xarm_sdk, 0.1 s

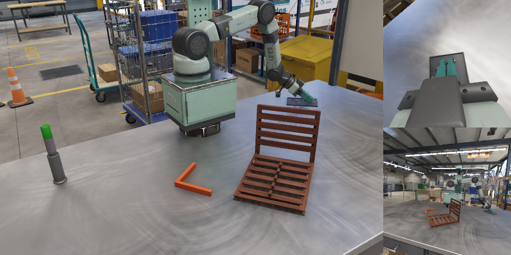R 70 587 21, 53 58 -62, 74 -68 0, 6. Camera 1164 -625 656, -80 40 -44, 47 88 -6
arm.set_servo_cartesian([70.3, 587.2, 21.4, 179.7, -51.8, 47.7])
arm.set_gripper_position(56)

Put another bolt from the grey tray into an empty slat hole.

arm.set_servo_cartesian([70.8, 587.1, 28.4, 179.7, -51.8, 47.7])
arm.set_gripper_position(39)
